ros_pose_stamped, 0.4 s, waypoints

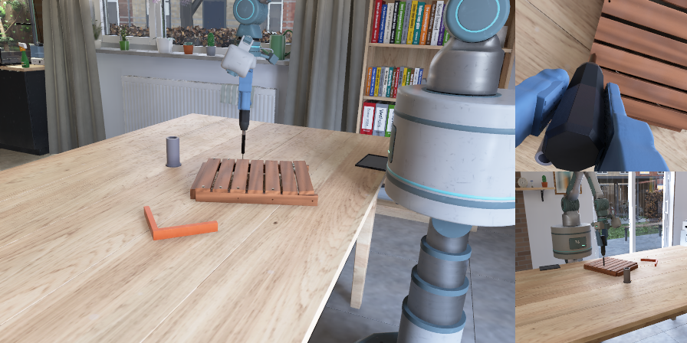R 571 40 199, 4 2 -100, -38 92 1, 29. Base. Camera 65 1122 405, 37 -87 -32, -92 -40 3
pose: {position: {x: 0.5709, y: 0.0405, z: 0.1993}, orientation: {x: -0.194, y: 0.981, z: 0.008, w: 0.022}}
gripper: {position: 0.0290}
base: {forward: 0.0000, left: 0.0000, turn_left: 0.000}

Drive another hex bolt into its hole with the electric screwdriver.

pose: {position: {x: 0.5704, y: 0.0408, z: 0.1971}, orientation: {x: -0.193, y: 0.981, z: 0.006, w: 0.022}}
gripper: {position: 0.0000}
base: {forward: 0.0000, left: -0.0005, turn_left: 0.000}
